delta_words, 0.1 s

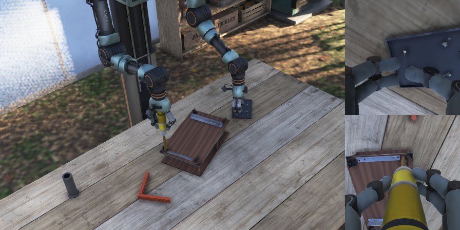R -122 1035 1214, 0 100 0, -87 0 50, 27, tips 0 -22 145, 12 20 146, -12 22 147. L 230 1223 1509, 3 98 -18, 40 16 90, 6, tips 0 12 129, 12 -11 131, -12 -11 130. Base. Camera 2012, -5 63 78, 100 8 0

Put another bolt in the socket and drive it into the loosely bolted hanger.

R down 10 away 3 tipaway 0 close 4t500502500i500498500m500498499 L near 1 tipaway 0 open 1t500501500i500500500m500500500 B500500500
